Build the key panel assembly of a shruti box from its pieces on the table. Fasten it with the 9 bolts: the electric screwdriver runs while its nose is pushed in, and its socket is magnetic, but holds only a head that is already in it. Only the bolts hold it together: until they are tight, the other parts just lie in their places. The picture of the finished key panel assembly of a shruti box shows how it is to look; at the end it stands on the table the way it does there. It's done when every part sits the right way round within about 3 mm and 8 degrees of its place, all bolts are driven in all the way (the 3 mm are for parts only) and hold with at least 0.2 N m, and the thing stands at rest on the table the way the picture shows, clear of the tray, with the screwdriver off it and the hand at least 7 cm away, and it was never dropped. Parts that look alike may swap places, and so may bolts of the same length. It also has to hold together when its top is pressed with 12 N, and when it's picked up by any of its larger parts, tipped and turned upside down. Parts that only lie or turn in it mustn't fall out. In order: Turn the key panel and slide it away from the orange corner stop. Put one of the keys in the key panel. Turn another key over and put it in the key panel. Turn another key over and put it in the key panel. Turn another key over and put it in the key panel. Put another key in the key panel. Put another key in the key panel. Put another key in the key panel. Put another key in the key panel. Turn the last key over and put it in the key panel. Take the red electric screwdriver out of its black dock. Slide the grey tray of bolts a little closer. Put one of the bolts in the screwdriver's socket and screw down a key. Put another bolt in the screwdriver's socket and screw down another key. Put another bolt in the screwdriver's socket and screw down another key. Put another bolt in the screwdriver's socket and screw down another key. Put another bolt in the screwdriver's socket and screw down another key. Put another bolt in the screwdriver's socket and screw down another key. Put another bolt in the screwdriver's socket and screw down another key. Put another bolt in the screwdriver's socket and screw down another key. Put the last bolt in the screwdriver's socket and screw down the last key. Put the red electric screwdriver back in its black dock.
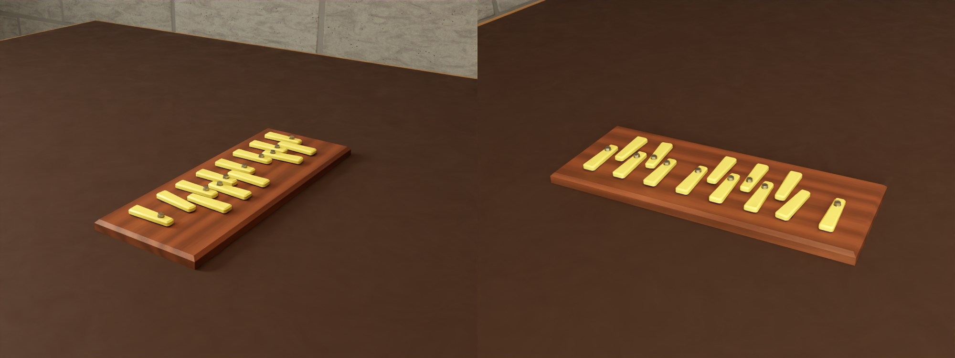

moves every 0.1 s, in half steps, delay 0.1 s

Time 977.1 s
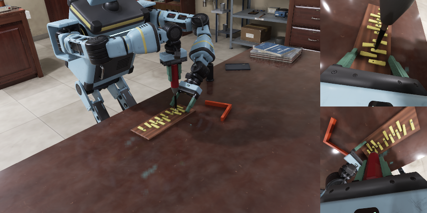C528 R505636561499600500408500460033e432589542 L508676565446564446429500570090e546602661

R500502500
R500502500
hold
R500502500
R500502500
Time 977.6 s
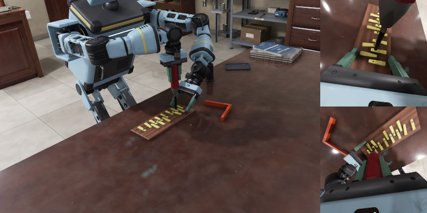C528 R505637562499600500408500460033e431589542 L508676565446564446429500570090e546602661

R500502500
R500502500
hold
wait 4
Re502518499
hold
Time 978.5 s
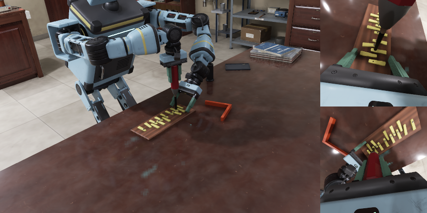C528 R505637562500600500408500460033e431590542 L508676565446564446429500570090e546602661

hold
hold
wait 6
R500504500
R500506500
hold
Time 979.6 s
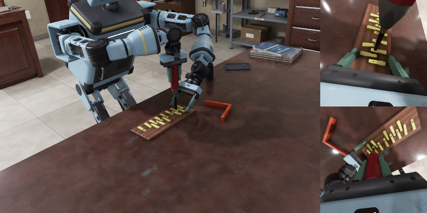C528 R505637562500600500408500460033e432592542 L508676565446564446429500570090e547602662

R502508499
hold
hold
R499506498
hold
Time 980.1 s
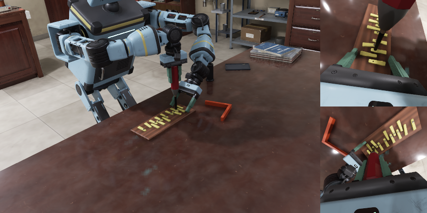C528 R505638562499600500408499460033e432592542 L508676565446564446429500570090e547602662

hold
R500508500
hold
hold
hold
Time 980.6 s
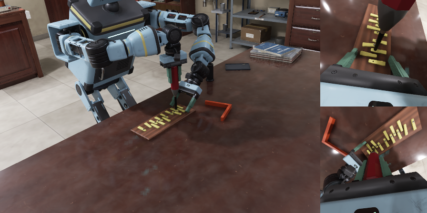C528 R505638562500600500408500460033e432592542 L508676565446564446429500570090e547602662

hold
hold
hold
hold
hold
